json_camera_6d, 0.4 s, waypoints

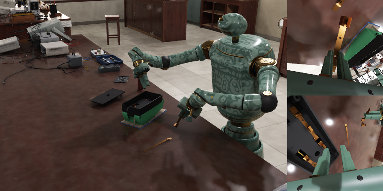R 13 -60 1847, 29 91 -31, 50 -42 -76, 24. L 201 103 1649, -29 45 84, -83 -56 2, 11. Base. Camera 843, -1 -93 -37
{"right": {"position": [0.013, -0.060, 1.847], "rotation": [0.816, -0.071, 0.573, 0.498, -0.418, -0.760], "gripper": 0.024}, "left": {"position": [0.201, 0.103, 1.649], "rotation": [-0.486, 0.691, -0.535, -0.825, -0.565, 0.020], "gripper": 0.011}, "base": [0.000, 0.000, 0.000]}

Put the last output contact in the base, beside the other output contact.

{"right": {"position": [0.044, -0.086, 1.849], "rotation": [0.884, -0.103, 0.457, 0.277, -0.671, -0.688], "gripper": 0.024}, "left": {"position": [0.167, 0.032, 1.718], "rotation": [-0.759, 0.555, -0.341, -0.517, -0.832, -0.201], "gripper": 0.000}, "base": [0.000, 0.000, 0.000]}
